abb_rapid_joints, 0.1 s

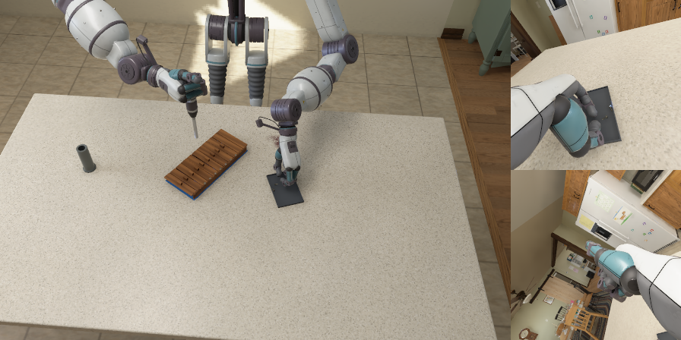R joints 110 43 -122 100 -113 -28 -62, 707 28 510, -23 97 4, 97 23 -4, 0, tips 85 117 98, 32 44 79, 7 42 72. L joints 20 30 -27 103 4 -71 68, 648 231 20, 11 -19 -98, -86 -52 1, 1, tips 24 -43 134, 27 -74 135, 9 -54 92. Torso joints 560. Base. Camera 1721 210 1376, -63 -4 -77, -8 100 1
T_ROB_R: MoveAbsJ [110.4,43.2,-121.8,100.5,-112.6,-27.9,-62.5], vmax, fine, tool0;
T_ROB_R: g_MoveTo 0.0;
T_ROB_R: Set_thumb [84.9,117.1,98.4];
T_ROB_R: Set_index [31.6,44.1,79.2];
T_ROB_R: Set_middle [6.6,42.5,71.8];
T_ROB_L: MoveAbsJ [19.7,29.8,-27.1,102.9,3.7,-70.7,68.3], vmax, fine, tool0;
T_ROB_L: g_MoveTo 0.7;
T_ROB_L: Set_thumb [24.3,-42.7,133.5];
T_ROB_L: Set_index [26.9,-73.9,135.4];
T_ROB_L: Set_middle [8.9,-53.9,92.5];
Set_torso [559.7];
Set_base [0.0,0.0,0.0];

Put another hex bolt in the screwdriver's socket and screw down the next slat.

T_ROB_R: MoveAbsJ [110.6,43.2,-121.9,100.6,-112.8,-27.6,-62.5], vmax, fine, tool0;
T_ROB_R: Set_thumb [83.4,118.2,98.3];
T_ROB_R: Set_index [32.0,46.2,75.6];
T_ROB_R: Set_middle [6.9,46.5,68.9];
T_ROB_L: MoveAbsJ [19.7,29.7,-27.1,102.8,3.6,-70.7,68.2], vmax, fine, tool0;
T_ROB_L: g_MoveTo 0.5;
T_ROB_L: Set_thumb [24.6,-42.4,133.7];
T_ROB_L: Set_index [26.9,-73.8,135.4];
T_ROB_L: Set_middle [8.9,-53.9,92.6];
Set_base [0.1,-0.1,0.0];
